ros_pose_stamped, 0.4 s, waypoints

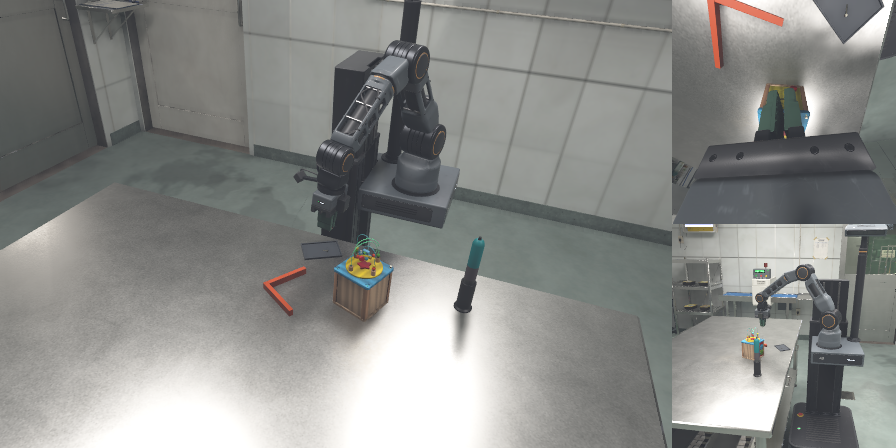R -88 -446 192, -8 0 -100, 11 99 -1, 6. Base. Camera 270 -1441 872, -27 80 -54, 94 35 5
pose: {position: {x: -0.0882, y: -0.4461, z: 0.1919}, orientation: {x: -0.053, y: -0.998, z: 0.003, w: 0.041}}
gripper: {position: 0.0060}
base: {forward: 0.0000, left: 0.0000, turn_left: 0.000}

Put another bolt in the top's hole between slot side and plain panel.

pose: {position: {x: -0.0560, y: -0.4965, z: 0.1961}, orientation: {x: -0.048, y: -0.988, z: 0.012, w: -0.145}}
gripper: {position: 0.0000}
